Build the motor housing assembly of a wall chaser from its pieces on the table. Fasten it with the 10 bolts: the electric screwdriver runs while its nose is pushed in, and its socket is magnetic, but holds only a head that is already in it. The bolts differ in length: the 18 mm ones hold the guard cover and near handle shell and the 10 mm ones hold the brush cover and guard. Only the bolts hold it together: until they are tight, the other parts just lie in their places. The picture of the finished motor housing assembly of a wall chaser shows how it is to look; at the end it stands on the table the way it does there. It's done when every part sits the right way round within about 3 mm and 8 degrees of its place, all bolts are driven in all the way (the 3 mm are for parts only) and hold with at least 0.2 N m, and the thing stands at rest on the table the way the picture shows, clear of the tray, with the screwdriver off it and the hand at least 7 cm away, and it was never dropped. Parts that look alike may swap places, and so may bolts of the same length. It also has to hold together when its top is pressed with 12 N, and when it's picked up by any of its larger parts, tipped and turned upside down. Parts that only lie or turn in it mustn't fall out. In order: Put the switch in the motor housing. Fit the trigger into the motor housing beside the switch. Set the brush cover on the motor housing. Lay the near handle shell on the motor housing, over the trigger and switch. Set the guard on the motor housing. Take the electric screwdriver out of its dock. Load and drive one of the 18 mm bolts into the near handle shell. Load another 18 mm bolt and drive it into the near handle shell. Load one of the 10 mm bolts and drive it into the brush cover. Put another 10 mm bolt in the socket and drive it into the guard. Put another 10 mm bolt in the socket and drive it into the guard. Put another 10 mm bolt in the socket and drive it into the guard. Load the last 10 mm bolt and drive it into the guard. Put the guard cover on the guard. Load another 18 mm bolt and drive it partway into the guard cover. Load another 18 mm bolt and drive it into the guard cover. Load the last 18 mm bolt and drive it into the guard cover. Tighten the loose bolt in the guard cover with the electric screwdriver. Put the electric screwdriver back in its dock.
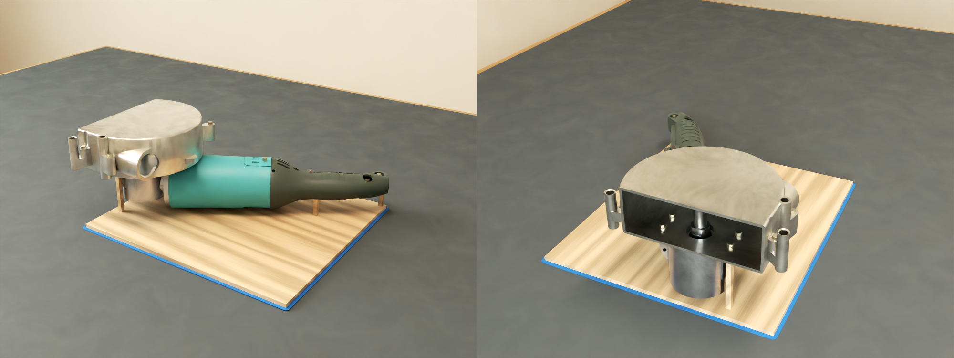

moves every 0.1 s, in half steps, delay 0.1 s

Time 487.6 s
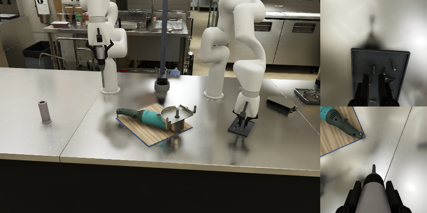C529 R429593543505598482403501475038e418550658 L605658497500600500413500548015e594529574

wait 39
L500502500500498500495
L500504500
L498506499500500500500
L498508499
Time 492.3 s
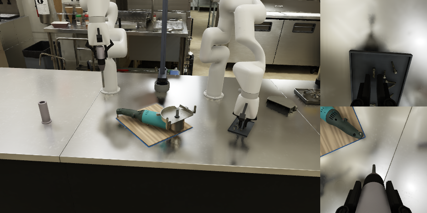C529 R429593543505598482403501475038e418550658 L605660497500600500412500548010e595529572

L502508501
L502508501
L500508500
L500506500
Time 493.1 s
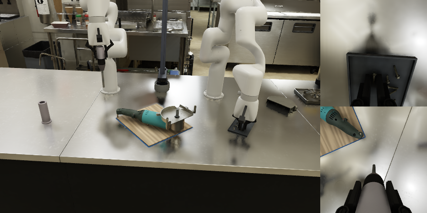C529 R429593543505598482403501475038e418550658 L605663497500600500412500548009e595530570

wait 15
L498502499500500500495
L498502499500500500495
L498502499500500500495
L500502500500500500494
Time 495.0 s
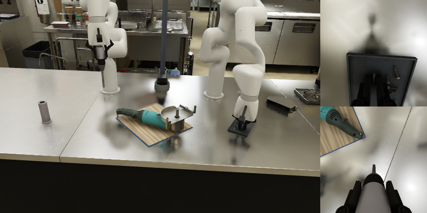C529 R429593543505598482403501475038e418550658 L605663496500600500412500548003e595530570

hold
hold
hold
hold
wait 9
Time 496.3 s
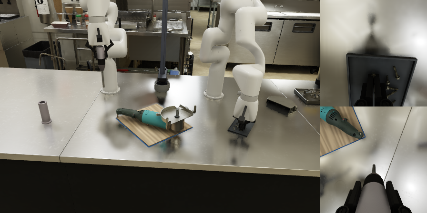C529 R429593543505598482403501475038e418550658 L605663496500600500412500548002e595530570

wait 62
R500494500 L500498500
R498488499 L500492500
L494478499
R500494500 L484464501500502504500
L467454509500506509500
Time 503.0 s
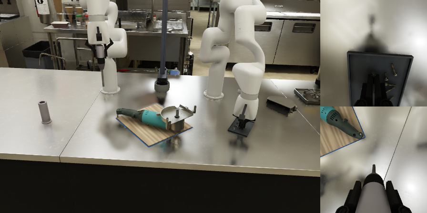C529 R429591542505598482403501475038e418550658 L603659497499600500413499549002e594529573

L453448516501508512500
L432446517501510516500
L419446522501510521500
L411450525502512523500
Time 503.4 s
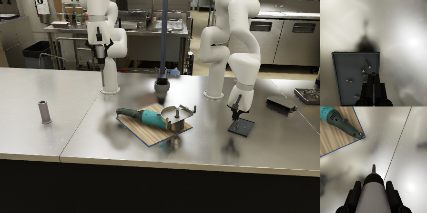C529 R429591542505598482403501475038e418550658 L591648501488599500416490554002e589526585

L407452525502514525500
L406452527501514527500
L406452527499514526500
L407456525499512526500
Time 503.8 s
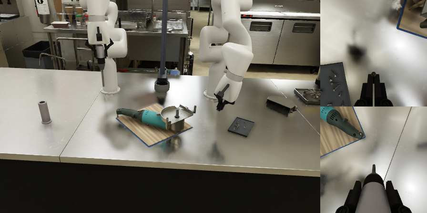C529 R429591542505598482403501475038e418550658 L572638506471596502425476562002e586526596

L402456525499514526500
L404458526499514526500
L401460527498512528500
L403466528498512528500
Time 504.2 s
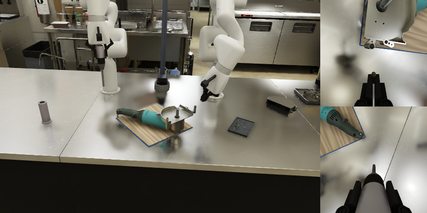C529 R429591542505598482403501475038e418550658 L551629512455589504436465569002e586526603

L403468528496512527500
L401472529494512528500
L399478528494512528500
L396484529494512528500
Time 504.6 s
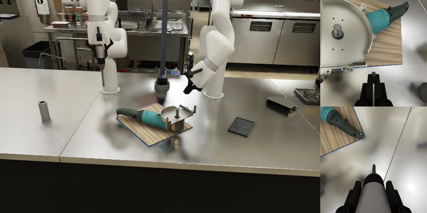C529 R429591542505598482403501475038e418550658 L531624518440579506450457575002e587527606

L396488529493510530500
L397496531493510530500
L400504530491510529500
L400510530491510529500
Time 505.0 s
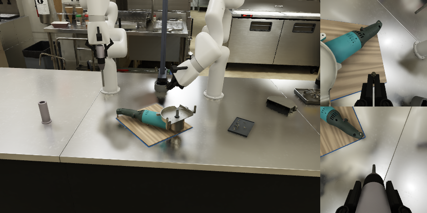C529 R429591542505598482403501475038e418550658 L509622524425566508466452581002e587526602

L401514529492508527500
L401518529491506529500
L399518528489506528500
L400522530490506526500
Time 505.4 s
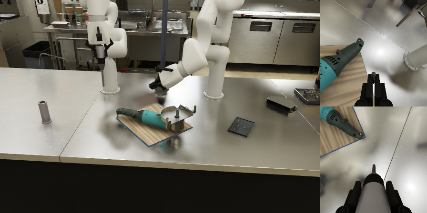C529 R429591542505598482403501475038e418550658 L489626530414550509481452586002e583526590

L398520530489506528500
L398524530489504528500
L399526528489504528500
L401528529490504526500
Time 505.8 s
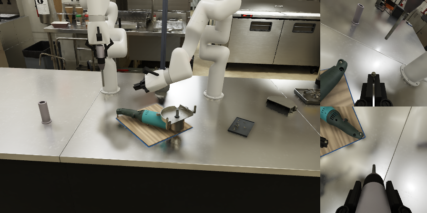C529 R429591542505598482403501475038e418550658 L468630536406533510494457590002e574530574

L402534530490502526500e448548412
L406536527488502525500
L411538525490502522500
L418532519492500518500
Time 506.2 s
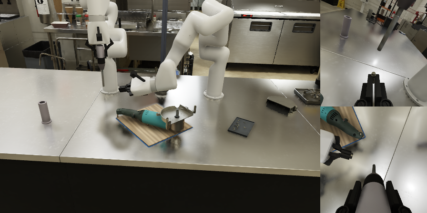C529 R429591543505598482403501475038e418550658 L448636541402517510503463593002e563540558

L425528518496500514500
L436518510
L449510505499500502500
L463504503
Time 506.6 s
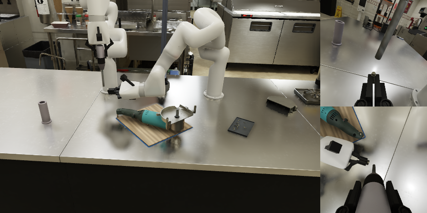C529 R429591542505598482403501475038e418550658 L435640544401511510506466594002e554549553

L477504502
L487500499
L494500499
hold
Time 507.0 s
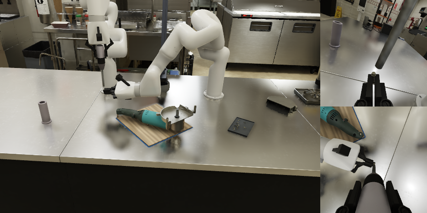C529 R429591542505598482403501475038e418550658 L431640544401511510505466594002e552551552

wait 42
L500496500
L502490501
L503486499
L501486498
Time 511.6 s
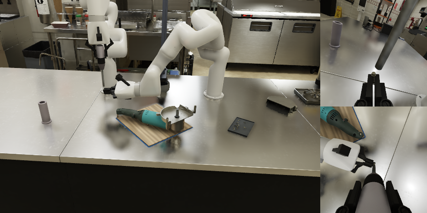C529 R429591542505598482403501475038e418550658 L431639544401511510506466594002e553550553

L500488500
L499490502
L502494501
L500496500
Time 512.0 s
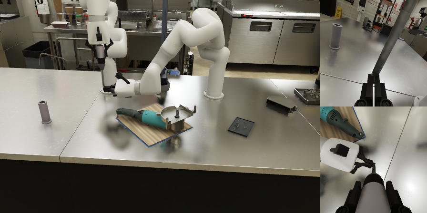C529 R429591542505598482403501475038e418550658 L431637544401511510505466594002e554548554

hold
hold
R500498500
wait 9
L499498502
L500498500490500502500
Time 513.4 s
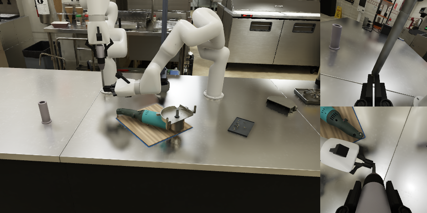C529 R429591542505598482403501475038e418550658 L431637544401511510505466594002e554548554

L500498500479500501500
L501500498472500503500
L499500497471500502500
L499500497471500502500
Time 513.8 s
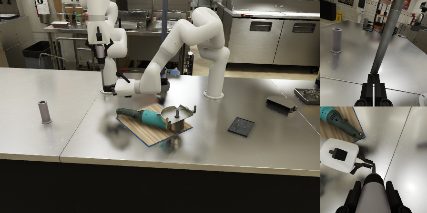C529 R429591542505598483403501475038e418550658 L432637544401511508506480598002e553548556

L499498497475500502500
L501498498486500502500
hold
L499498502498500499500
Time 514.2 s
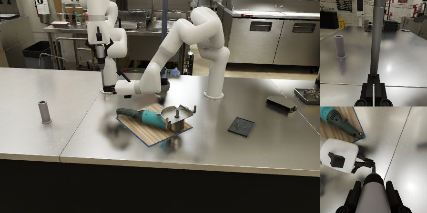C529 R429591542505598482403501475038e418550658 L432637543401511507506494600002e553547557

hold
hold
hold
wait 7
R500500500500510500500
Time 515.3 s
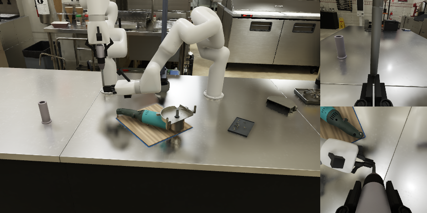C529 R429591543505598483403501475038e418550658 L431637544401512507506495600002e553547557

R499500502500552500500
R498500504499596502500
R498498504499616502500
R499498502500620500500
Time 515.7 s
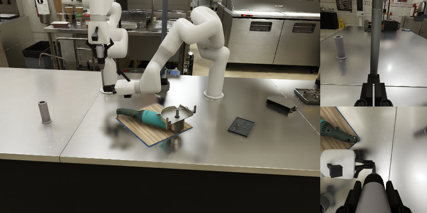C529 R429591543497598482402500521038e431551659 L431636544401512507506495600002e553547557

R499498502500614500500 L502502496
R501498503500596500500
R501498503500558500500
R500498500502510501500
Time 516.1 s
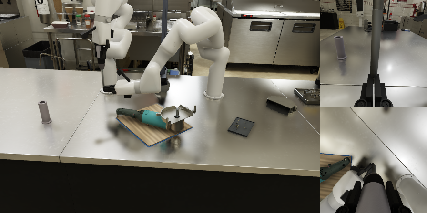C529 R428591543485598488443501582038e445550655 L431636544401512507506495600002e553547557

R500498500503450499500
R500498500503404499500
R500498500500382500500
R501498498502388501500
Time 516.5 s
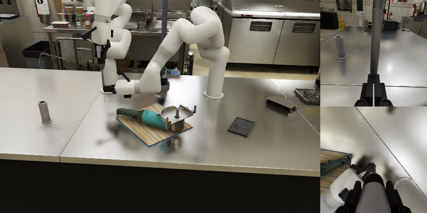C529 R429591543491598483414501551038e433551659 L431636544401512507506495600002e553547557

R500498500503424499500
R500498500503464499500
R500498500500498500500
R500498500500516500500
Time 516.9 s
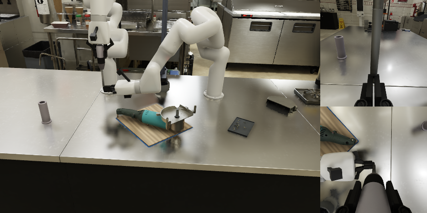C529 R429591543500598481400501506038e425551659 L431637543401512507506495600002e553547557

hold
R499496502502506501500
hold
hold
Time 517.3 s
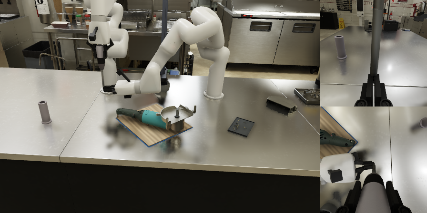C529 R428591543498598481401501515038e426551659 L431636544401512507506495600002e553547557

hold
hold
hold
hold
hold
hold
hold
hold
L500500500
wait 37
L500500500500500500514
L500502500500500500505
hold
hold
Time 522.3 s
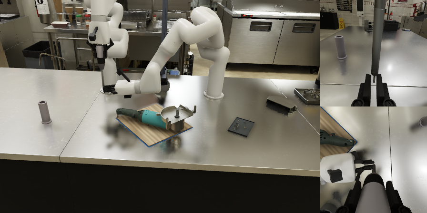C529 R428591543498598482401500515038e426551659 L432637543401512507506495600018e553547557

hold
L500498500
hold
L503498499
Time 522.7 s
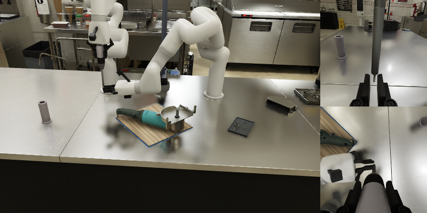C529 R428591543498598482401500515038e426551659 L431637543401512507506495600011e553547557

L506500501
L513498500
L523496498
R503498499 L538492494
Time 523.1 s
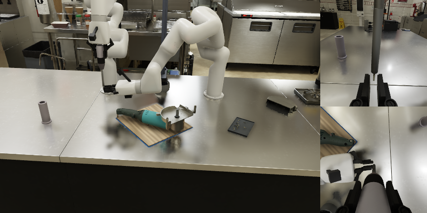C529 R428591543498598482401500515038e426551659 L433636543401512507506495600011e554546557

R504498497 L552490493499500497504
R511500490500498500500 L563488492497500492500
R522504482 L574484488493500488500
R537508473500496500500 L584482482491498482500
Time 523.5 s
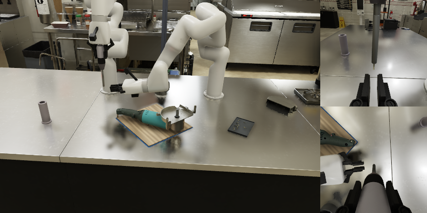C529 R430592541498598482401500514038e426549657 L445634542401516506506497600015e562538563

R548510463500496500500 L592480477489498477500
R559510455498494499500 L596478474488500474500
R561510449498494499500 L599482473487502472500
R561510449498494499500 L598484475487502472500
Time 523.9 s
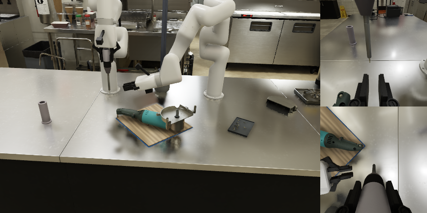C529 R441594533499598482401501511038e426541648 L465630537405532503505504600015e574529578

R563510450500494500500 L599484473487502472500
R556514456 L599488471487502472500
R546520462498496499500 L599488471488504470500
R531524472498496499500 L599490473489504471500
